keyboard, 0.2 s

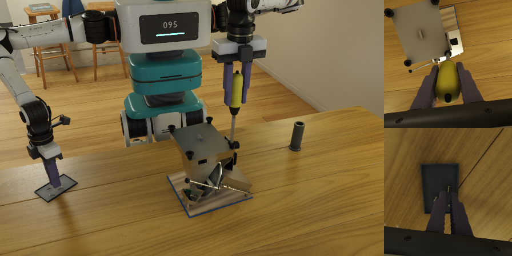R -443 712 798, 0 100 0, 70 0 -71, 10. L 119 404 790, 1 100 0, 95 0 31, 34. Base. Camera 753, 0 53 85, 100 0 0

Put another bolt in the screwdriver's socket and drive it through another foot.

L> f3 x10
